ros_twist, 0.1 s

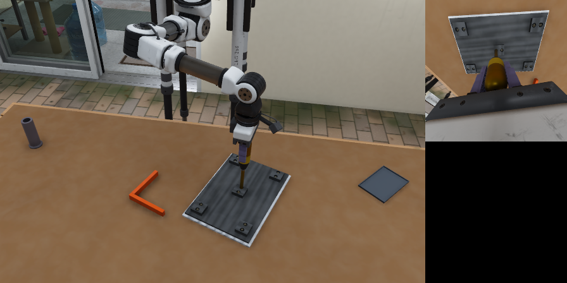R 721 254 932, 0 0 -100, 99 -16 0, 35. Base. Camera 1552 299 1671, -75 -13 -64, -17 98 1

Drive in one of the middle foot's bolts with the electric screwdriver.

twist: {linear: {x: -0.002, y: 0.000, z: 0.008}, angular: {x: -0.07, y: 0.01, z: 0.11}}
gripper: {position: 0.001}
cmd_vel: {linear: {x: 0.000, y: 0.000}, angular: {z: 0.00}}
